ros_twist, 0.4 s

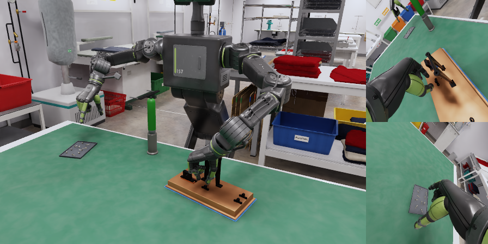R 411 -309 137, 0 0 -100, 100 0 0, 72, tips 15 -12 123, 15 105 124, 6 44 75, -10 40 66, -21 39 60. L 532 267 69, 0 0 -100, 20 98 0, 9, tips 15 -30 124, 15 -64 125, 6 -44 74, -10 -40 66, -21 -39 59. Base. Camera 1270 567 562, -83 -42 -36, -46 89 1

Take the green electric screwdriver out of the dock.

right_twist: {linear: {x: 0.002, y: -0.003, z: -0.007}, angular: {x: 0.01, y: 0.00, z: -0.05}}
right_gripper: {position: 0.058}
right_thumb: {thumb_x: 0.000, thumb_y: 0.024, thumb_z: 0.003}
right_index: {index_x: 0.000, index_y: -0.039, index_z: -0.001}
right_middle: {middle_x: 0.000, middle_y: 0.000, middle_z: 0.000}
right_ring: {ring_x: 0.000, ring_y: 0.000, ring_z: 0.000}
right_little: {little_x: 0.000, little_y: 0.000, little_z: 0.000}
left_twist: {linear: {x: -0.007, y: -0.003, z: 0.017}, angular: {x: -0.03, y: 0.01, z: 0.03}}
left_gripper: {position: 0.009}
left_thumb: {thumb_x: 0.000, thumb_y: 0.000, thumb_z: 0.000}
left_index: {index_x: 0.000, index_y: 0.000, index_z: 0.000}
left_middle: {middle_x: 0.000, middle_y: 0.000, middle_z: 0.000}
left_ring: {ring_x: 0.000, ring_y: 0.000, ring_z: 0.000}
left_little: {little_x: 0.000, little_y: 0.000, little_z: 0.000}
cmd_vel: {linear: {x: 0.000, y: 0.000}, angular: {z: 0.000}}
